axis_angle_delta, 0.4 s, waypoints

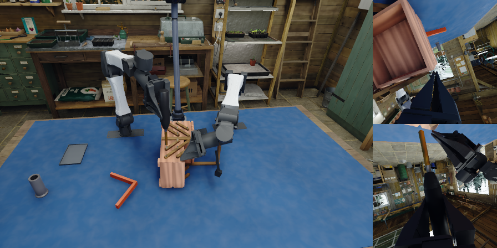R 432 -99 332, 85 44 -29, -46 89 0, 35. L 484 -38 166, -11 -95 -30, 80 -27 54, 3. Camera 1113 -134 744, -82 14 -55, 15 99 2

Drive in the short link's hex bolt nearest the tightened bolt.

right position: -1.9 0.0 -1.7; rotation: -0.40 0.60 0.70 3.6; gripper: 2.5
left position: 0.0 0.0 0.0; rotation: 0.61 -0.56 0.57 0.1; gripper: 0.4
